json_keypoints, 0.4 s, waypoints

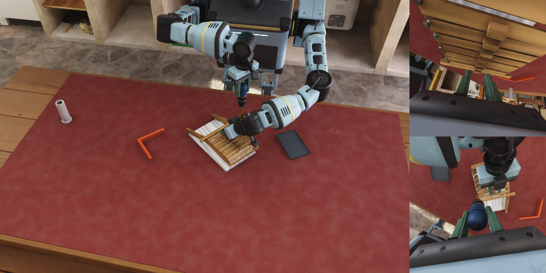R 458 23 290, 0 0 -100, 76 -65 0, 36. L 512 -28 116, -45 -54 -71, 77 -64 0, 30. Base. Camera 1561 153 1241, -65 -17 -74, -22 97 -3
{"right": {"points": [458.0, 22.9, 409.7, 436.6, 41.0, 289.7, 479.4, 4.3, 289.8]}, "left": {"points": [566.6, 37.0, 200.7, 531.4, -44.1, 115.8, 493.3, -12.2, 115.8]}, "base": [0.0, 0.0, 0.000]}

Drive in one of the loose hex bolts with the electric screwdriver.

{"right": {"points": [457.9, 22.8, 410.1, 440.3, 37.6, 290.0, 475.6, 7.5, 290.1]}, "left": {"points": [566.8, 36.6, 187.4, 531.8, -44.5, 102.4, 493.6, -12.7, 102.4]}}
